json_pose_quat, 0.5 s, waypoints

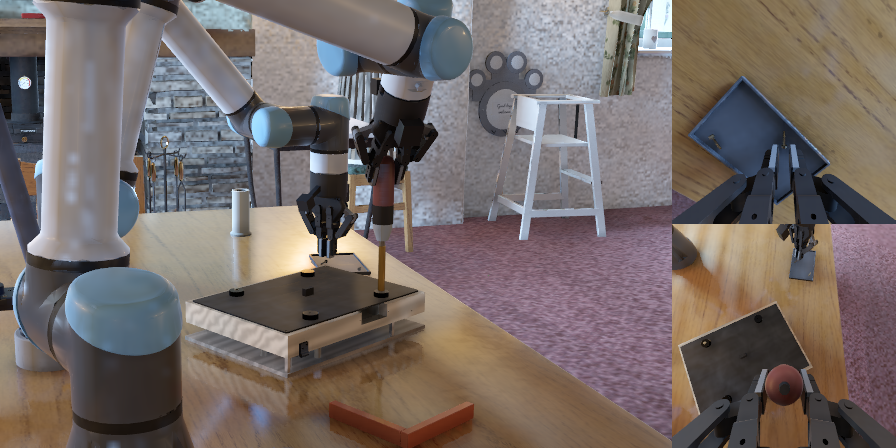R 504 -34 268, 0 47 -88, 100 2 1, 33. L 556 404 41, -1 0 -100, -63 78 1, 11. Camera -56 -1439 525, 32 92 -22, 95 -32 2
{"right": {"position": [0.504, -0.034, 0.268], "rotation": [0.168, -0.679, -0.694, -0.172], "gripper": 0.033}, "left": {"position": [0.556, 0.404, 0.041], "rotation": [0.006, 0.335, -0.942, -0.001], "gripper": 0.011}}

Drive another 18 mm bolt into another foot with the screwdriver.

{"right": {"position": [0.504, -0.034, 0.263], "gripper": 0.023}}
